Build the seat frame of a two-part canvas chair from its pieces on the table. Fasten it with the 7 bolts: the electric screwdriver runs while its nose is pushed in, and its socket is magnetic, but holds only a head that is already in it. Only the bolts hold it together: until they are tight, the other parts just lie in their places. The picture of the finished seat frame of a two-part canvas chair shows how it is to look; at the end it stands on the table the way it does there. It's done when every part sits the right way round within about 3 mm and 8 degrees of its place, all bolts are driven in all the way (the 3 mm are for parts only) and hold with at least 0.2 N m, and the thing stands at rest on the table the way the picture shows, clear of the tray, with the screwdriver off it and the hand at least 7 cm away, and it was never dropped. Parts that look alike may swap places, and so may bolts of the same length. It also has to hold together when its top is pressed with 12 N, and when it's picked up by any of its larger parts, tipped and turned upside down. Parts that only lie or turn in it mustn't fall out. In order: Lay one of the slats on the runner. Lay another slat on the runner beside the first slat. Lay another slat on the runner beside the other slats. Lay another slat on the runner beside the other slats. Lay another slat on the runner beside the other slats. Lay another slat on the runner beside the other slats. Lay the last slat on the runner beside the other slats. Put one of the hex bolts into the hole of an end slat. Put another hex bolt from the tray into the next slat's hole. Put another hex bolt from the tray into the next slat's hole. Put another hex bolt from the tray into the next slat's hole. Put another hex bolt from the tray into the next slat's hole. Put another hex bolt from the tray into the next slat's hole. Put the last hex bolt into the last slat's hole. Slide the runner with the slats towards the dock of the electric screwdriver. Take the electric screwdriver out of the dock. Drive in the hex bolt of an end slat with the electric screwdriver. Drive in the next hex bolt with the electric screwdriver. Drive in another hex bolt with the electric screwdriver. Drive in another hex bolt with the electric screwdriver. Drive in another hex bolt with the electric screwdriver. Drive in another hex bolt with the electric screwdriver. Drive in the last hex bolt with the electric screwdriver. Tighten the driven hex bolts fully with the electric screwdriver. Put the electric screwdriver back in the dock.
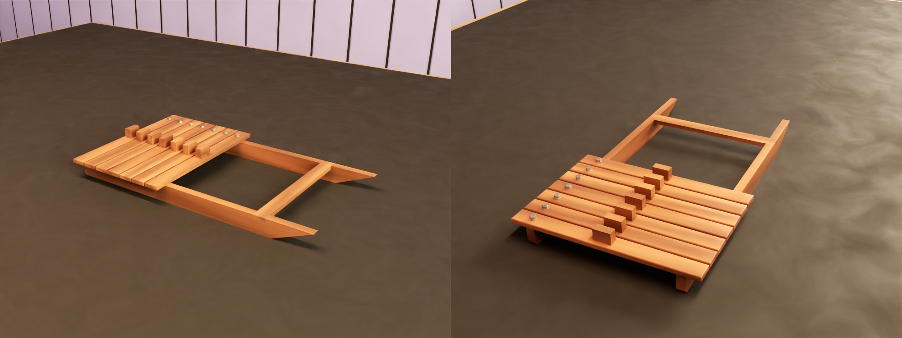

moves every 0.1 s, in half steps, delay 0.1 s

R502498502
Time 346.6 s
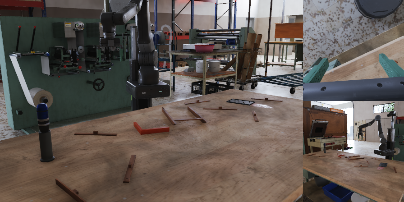C513 R444537658500600501595499530110e486437728

hold
hold
R500500502
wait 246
R513498503
R530500507
R556500512
R581500514
R596504517
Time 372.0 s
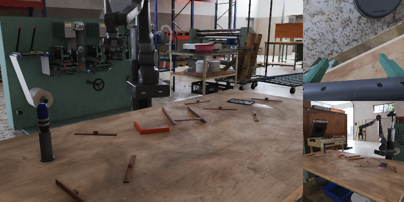C513 R450538659500600501595499530110e488436731

R599510518500498500500
R597516519
R597520519500496498460
R599526520500496498460
R599532520500496498460
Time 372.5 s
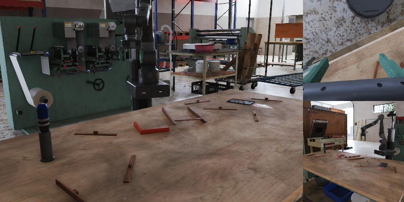C513 R475541664499600501595500532110e495434739

R599534520500496500460
R598534516500494500460
R596536517
R595536519500496498500
R594536517500496498500
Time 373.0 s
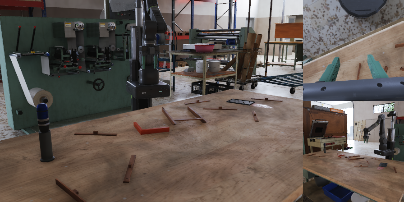C513 R501550668499600501593501536049e500434740

R594538515502496498500
R596540515502496498500
R596540515500496498500
R594540517500496498500
R592540518500494498500
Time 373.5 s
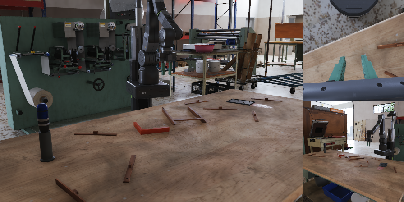C513 R527560673499600501592501539033e509436735

R592542516
R592544518500496498500
R592548518500496498500
R596550515500496498500
R593550513502496498500
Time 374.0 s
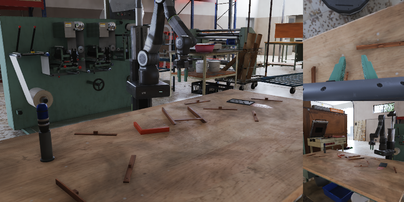C513 R551572677499600501590501543033e525441728

R591548514502496498500
R577548513500496498500
R558546511
R536536506
R517526502
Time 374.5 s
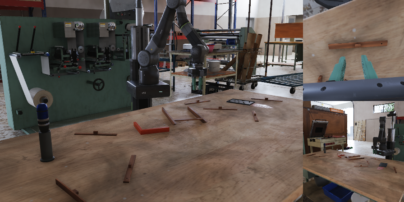C513 R573585681499600501589501546033e543450723

R504518501
R500510502
R498504502
hold
hold
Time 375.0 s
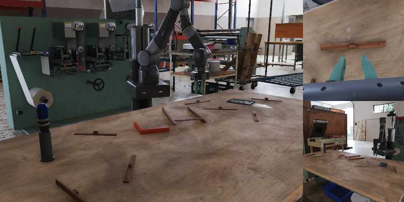C513 R576590681499600501589500546033e547452721

hold
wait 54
R498506502
R495520507
R492536512500502500500
R493548514
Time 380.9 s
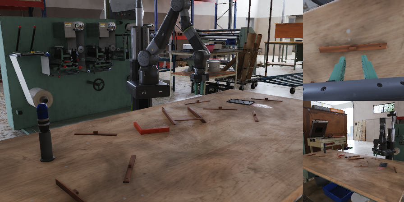C513 R575593682499600501589500546033e548453720

R492548512500502500500
R494538508
R497524503
R498514500
R498506500
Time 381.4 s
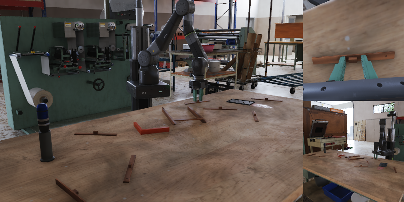C513 R574603684499600501589500545033e555460717

R496502501
hold
R498498500
R498498500500500500466
hold
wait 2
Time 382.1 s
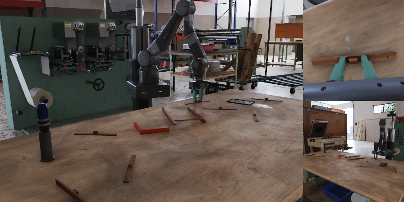C513 R574604684499600501589500545033e556460716

hold
hold
hold
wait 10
R498488500
R498470500
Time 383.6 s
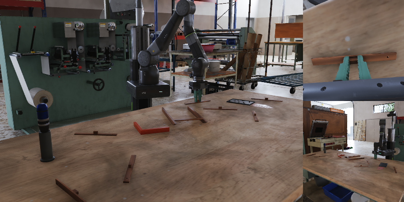C513 R574604684499600501589500545016e556460716

R495450495500502500500
R487436487
R478442468500504500500
R469460448500506500500
R461476429500510500500
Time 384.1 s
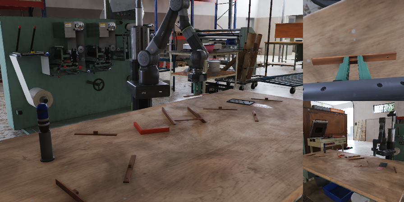C513 R571591679499600501591500542016e546453719

R455480418500510500500
R451482413500510500500
R452486408500512500500
R452490406498512502500
R450492407498512502500
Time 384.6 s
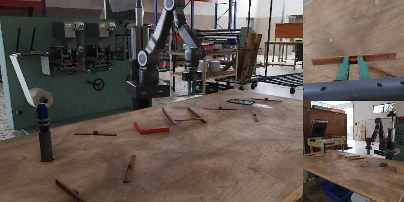C513 R559586656500600502594500533016e538453708

R448492409498512500500
R446494410498510500500
R449496411498510500500
R450500415500510500500
R459508429500510500500
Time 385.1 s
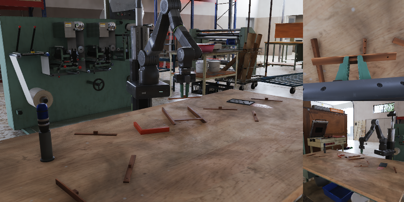C513 R546585631499600501597500523016e531459695

R470520449
R483524471498504500500
R491522488
R497516497
R498512500
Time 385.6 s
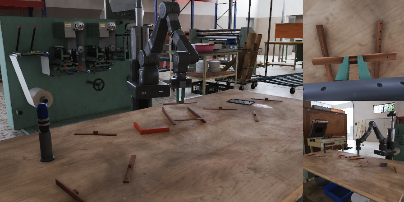C513 R540591621499600501598500519016e528466686

R498506502
R500502502
hold
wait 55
R500500498
R499506488
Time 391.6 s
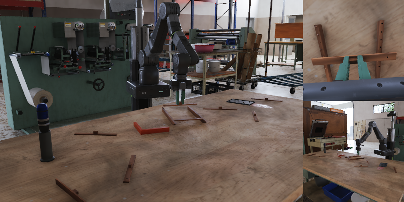C513 R540592621499600501598500519016e529467685

R500512473500502500500
R500516463498504498500
R501518461
R500518471
R498518484
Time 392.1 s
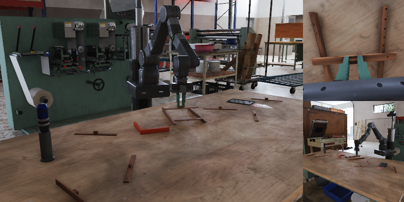C513 R541596614500600500598500517016e529472680

R499514494
R500508500
hold
hold
hold
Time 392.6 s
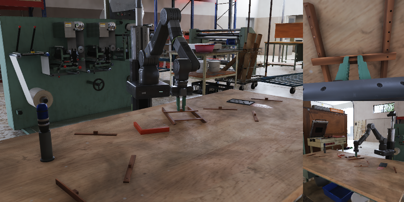C513 R540599611499600500598501517016e530475678

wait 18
R500500500
R502502498
R503502495
R501502496
hold
hold
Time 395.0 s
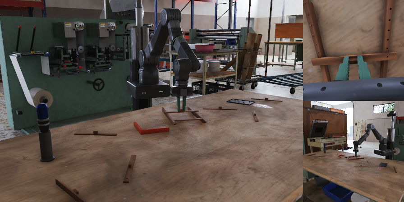C513 R541599611500600500599500517016e530476677

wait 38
R500500502500500500515
R500500502500500500510
hold
hold
hold
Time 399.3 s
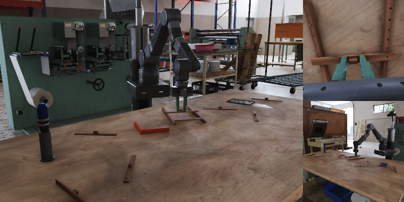C513 R541599611500600500599500517026e530476677

hold
R498496502
R498490502
R498480502
R500464502
R510452506500502500500
R526452515500504500500
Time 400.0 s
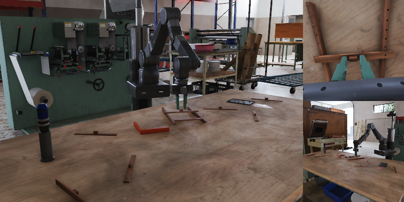C513 R541595611500600500599500517026e529474679

R544460523500508500500
R563472533500510500500
R579480539500512500507
R586486544500514500500
R588490543502516500500
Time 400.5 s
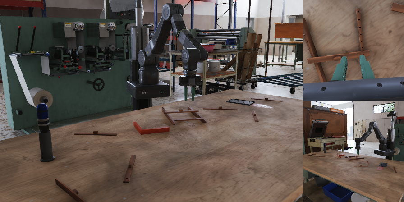C513 R554586617500600500600500510026e534468687

R590492545502516500500
R591494547500516500500
R591494547500514500500
R589496547500514498500
R587500548502514498500
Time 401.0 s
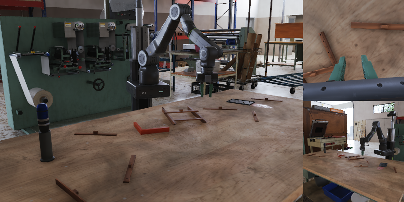C513 R579584629499600500600501495033e546468695

R580504543502514500500
R561512535500510500500
R540518524500506498500
R519520512500504498500
R507518505
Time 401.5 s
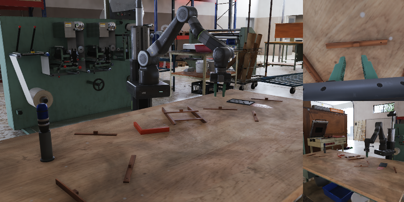C513 R598587639499600501599501485033e556471700

R500512502
R498504500
hold
R498500500
hold
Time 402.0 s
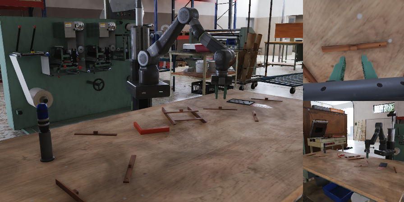C513 R599590639500600501599501484033e558473699

hold
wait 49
R498504502
R500520508
R501536512
R501550512
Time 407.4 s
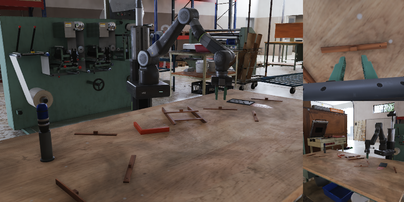C513 R599592640500600501599500484033e558474699

R500550510
R499538506
R498522502
R498512500
R498506500
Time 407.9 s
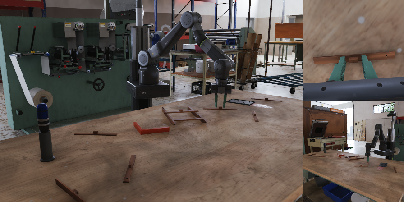C513 R599603641500600501599501484033e562479697

hold
R498498500500500500466
hold
hold
R498498502
hold
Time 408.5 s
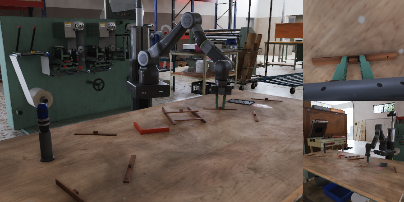C513 R599604641499600501599501484017e562480697

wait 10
R498496500
R498482500
R498464498
R489446496
R478438493500498500500
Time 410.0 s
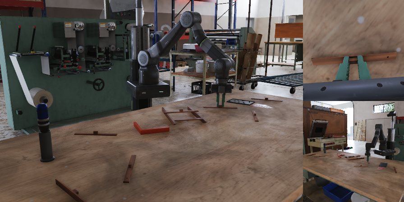C513 R600600641500600501599501484016e561478698

R460448487500494500500
R444466478500490500500
R428478471500488500500
R415482468500488500500
R408484468500486500500
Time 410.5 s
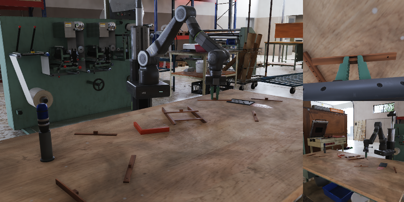C513 R588589637500600501600500490016e552470697

R405488469500486500500
R404490467500486500500
R404494467498486500500
R404498465498486502500
R404502467498486502500
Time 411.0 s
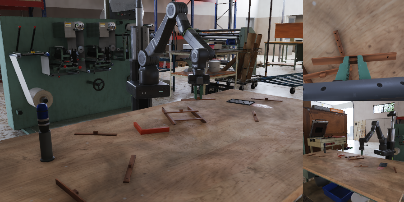C513 R563587628500600501600500503016e539465692

R411502469500486500500
R422504475500488500500
R440512481500490500500
R460520487
R480522492498498500500
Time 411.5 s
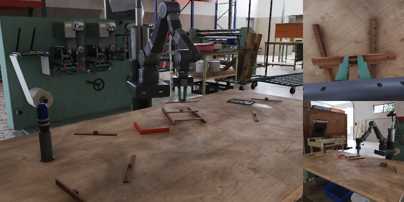C513 R541588620500600501599500515016e528466686

R491520498
R497514503
R498508502500500500500
hold
hold
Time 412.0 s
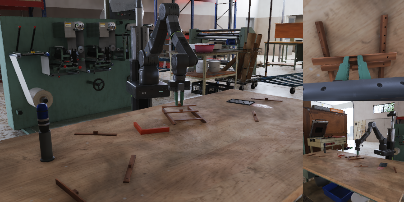C513 R539593619500600500599500516016e528468683

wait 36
R500500500
R502508491500500502500
R502516483498498502500
R504520483498498502500
R502520489
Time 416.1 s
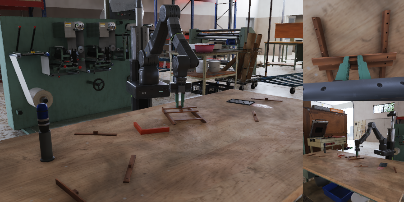C513 R539596616499600500599501517016e529470681

R501516496
R500508498
R500502500
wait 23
R498502502
R501502504
hold
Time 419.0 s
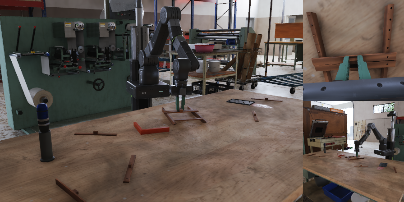C513 R540599615499600500599501517016e530473679

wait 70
R498502502500500502515
R498502502500500502510
hold
hold
hold
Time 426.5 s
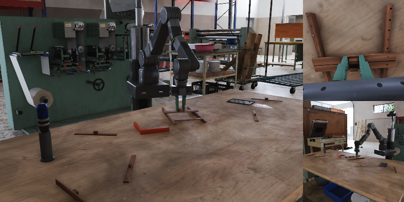C513 R540599615499600500599501517026e530473679

hold
hold
R500494502
R500486502
R501472504
R502458508
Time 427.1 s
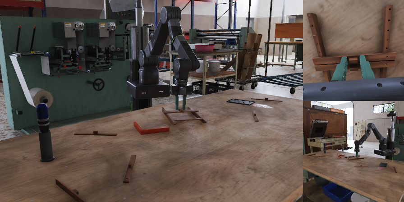C513 R540597615498600500599502517026e530473680

R509452521500502500500
R515454540500504500500
R525462562500508498500
R531474581500510498507
R536480594502510500500
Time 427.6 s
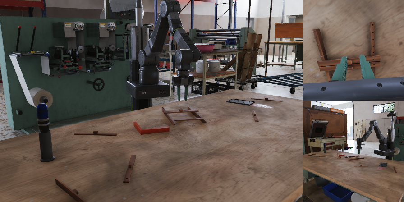C513 R544587626499600500599501513026e529464689

R539482598502512500500
R540482602500512500500
R540486604500512500500
R540490602502512500500
R537494600502512498500
